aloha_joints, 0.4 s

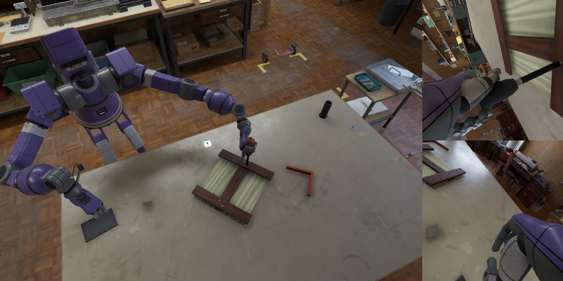R joints 82 54 -43 110 59 -76 23, 554 -213 172, 0 -1 -100, 94 35 -1, 4, tips 18 33 107, 18 61 108, 6 43 74, -10 41 66. L joints 95 46 -50 32 128 -44 -156, 750 473 177, 90 27 -35, -25 96 10, 0, tips 65 -96 78, 21 -30 72, 5 -26 65, -11 -24 59. Torso joints 380. Base. Camera 1162 -44 1119, -51 33 -79, 60 80 -5
[1.657, 0.806, -0.865, 0.561, 2.227, -0.775, -2.720, 0.00, 0.065, -0.096, 0.078, 0.021, -0.030, 0.072, 0.005, -0.026, 0.065, -0.011, -0.024, 0.059, 1.438, 0.938, -0.757, 1.914, 1.038, -1.330, 0.400, 0.05, 0.018, 0.033, 0.107, 0.018, 0.061, 0.108, 0.006, 0.043, 0.074, -0.010, 0.041, 0.066, 0.380, 0.000, 0.000, 0.000]

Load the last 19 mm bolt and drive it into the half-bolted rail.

[1.649, 0.800, -0.856, 0.553, 2.233, -0.775, -2.741, 0.00, 0.065, -0.096, 0.079, 0.021, -0.030, 0.069, 0.005, -0.029, 0.061, -0.011, -0.028, 0.055, 1.439, 0.936, -0.758, 1.912, 1.038, -1.330, 0.399, 0.04, 0.018, 0.032, 0.107, 0.018, 0.061, 0.108, 0.006, 0.043, 0.074, -0.010, 0.041, 0.065, 0.380, 0.000, 0.000, 0.000]
